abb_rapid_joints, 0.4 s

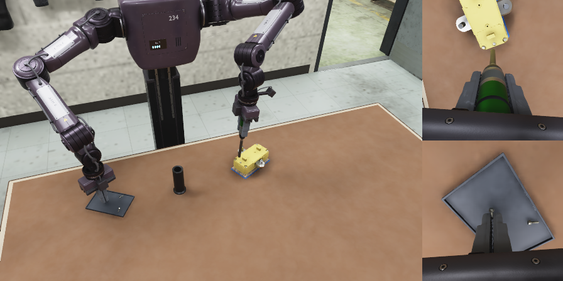R joints 68 59 -93 85 -63 -10 87, 486 -343 789, 6 3 -100, -46 89 0, 2. L joints 113 40 -120 102 -68 17 60, 493 177 975, -1 -9 -100, 100 -1 -1, 29. Torso joints 751. Base. Camera 1359 -214 1736, -72 23 -65, 31 95 -1
T_ROB_R: MoveAbsJ [67.9,58.6,-92.8,85.1,-63.3,-9.6,87.1], vmax, fine, tool0;
T_ROB_R: g_MoveTo 1.8;
T_ROB_L: MoveAbsJ [113.2,39.9,-119.9,101.6,-67.5,16.8,60.3], vmax, fine, tool0;
T_ROB_L: g_MoveTo 29.4;
Set_torso [751.3];
Set_base [0.0,0.0,0.0];

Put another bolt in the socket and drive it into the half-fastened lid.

T_ROB_R: MoveAbsJ [71.0,59.2,-93.2,92.2,-65.5,-9.6,71.2], vmax, fine, tool0;
T_ROB_R: g_MoveTo 0.0;
T_ROB_L: MoveAbsJ [112.4,50.5,-119.3,105.0,-61.4,19.7,55.6], vmax, fine, tool0;
T_ROB_L: g_MoveTo 0.0;
Set_base [0.0,0.2,0.0];
